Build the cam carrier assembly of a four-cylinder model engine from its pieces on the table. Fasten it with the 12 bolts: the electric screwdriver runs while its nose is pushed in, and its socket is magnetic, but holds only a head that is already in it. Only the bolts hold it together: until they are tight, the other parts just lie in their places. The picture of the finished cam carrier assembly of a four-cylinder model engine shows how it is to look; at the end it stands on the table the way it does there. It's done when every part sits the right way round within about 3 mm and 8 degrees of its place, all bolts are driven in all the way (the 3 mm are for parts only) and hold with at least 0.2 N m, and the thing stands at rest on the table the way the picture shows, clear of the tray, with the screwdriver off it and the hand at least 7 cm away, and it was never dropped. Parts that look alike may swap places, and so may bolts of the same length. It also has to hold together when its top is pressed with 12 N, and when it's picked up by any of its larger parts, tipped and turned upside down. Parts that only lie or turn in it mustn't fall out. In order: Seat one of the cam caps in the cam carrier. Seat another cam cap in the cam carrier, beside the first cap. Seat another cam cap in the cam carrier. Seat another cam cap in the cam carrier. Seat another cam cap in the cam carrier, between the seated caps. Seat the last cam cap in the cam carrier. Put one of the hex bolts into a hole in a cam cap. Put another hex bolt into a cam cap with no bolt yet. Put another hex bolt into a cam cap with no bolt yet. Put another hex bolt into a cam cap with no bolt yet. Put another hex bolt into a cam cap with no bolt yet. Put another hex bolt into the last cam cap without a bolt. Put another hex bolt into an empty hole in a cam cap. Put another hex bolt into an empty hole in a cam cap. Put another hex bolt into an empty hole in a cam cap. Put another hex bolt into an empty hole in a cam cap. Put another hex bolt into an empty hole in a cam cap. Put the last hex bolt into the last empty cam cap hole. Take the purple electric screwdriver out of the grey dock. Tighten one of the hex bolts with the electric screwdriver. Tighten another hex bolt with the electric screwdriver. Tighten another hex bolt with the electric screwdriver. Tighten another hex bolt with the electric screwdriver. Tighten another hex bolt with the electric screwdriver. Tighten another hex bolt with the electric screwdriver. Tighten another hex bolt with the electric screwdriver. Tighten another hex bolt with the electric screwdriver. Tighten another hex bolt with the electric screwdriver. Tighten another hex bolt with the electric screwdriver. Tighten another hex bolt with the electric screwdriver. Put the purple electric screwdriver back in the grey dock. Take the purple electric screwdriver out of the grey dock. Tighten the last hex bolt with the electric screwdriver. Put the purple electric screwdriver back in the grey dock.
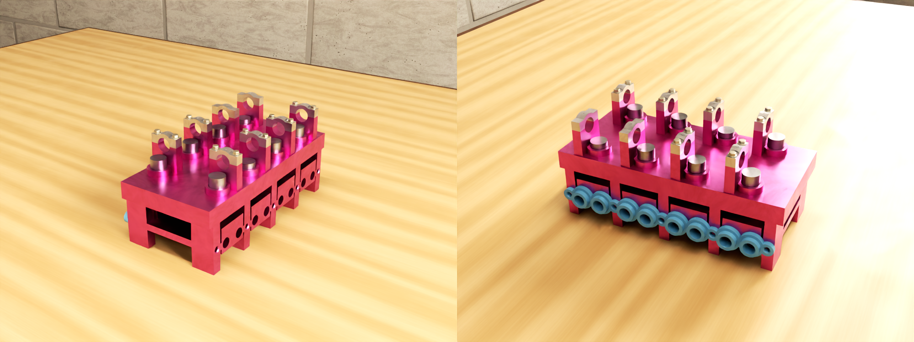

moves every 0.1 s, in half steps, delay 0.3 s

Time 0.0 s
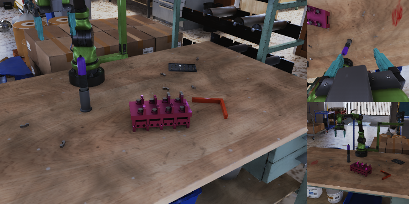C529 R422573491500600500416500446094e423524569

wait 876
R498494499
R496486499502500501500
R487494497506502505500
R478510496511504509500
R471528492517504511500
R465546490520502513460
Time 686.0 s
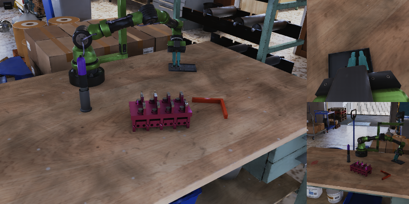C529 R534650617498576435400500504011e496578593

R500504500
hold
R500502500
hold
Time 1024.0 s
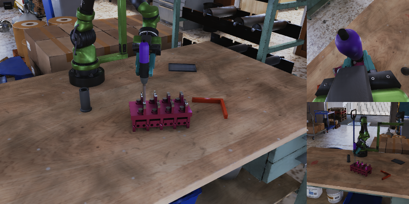C529 R493601480491569429401501513033e444528566

hold
hold
R499510502
hold
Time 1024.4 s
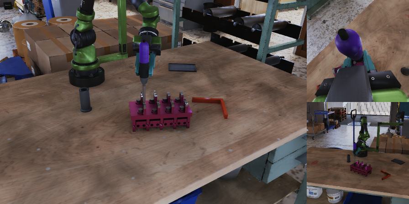C529 R493601480491569429401501513033e444528566

hold
hold
hold
hold
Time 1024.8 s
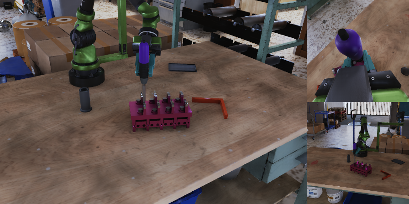C529 R493601480491569429401500513033e444528566

hold
R502510501
R500510503
hold
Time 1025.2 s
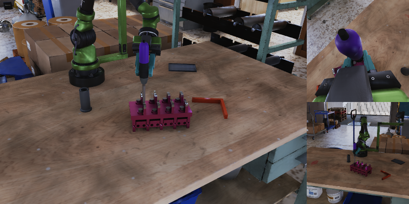C529 R493601480491569429401500513033e444528566

R499510502
hold
hold
hold
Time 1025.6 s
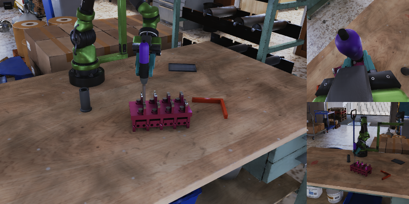C529 R493601480491569428401500513033e444528566

R502512501
hold
hold
R499512502
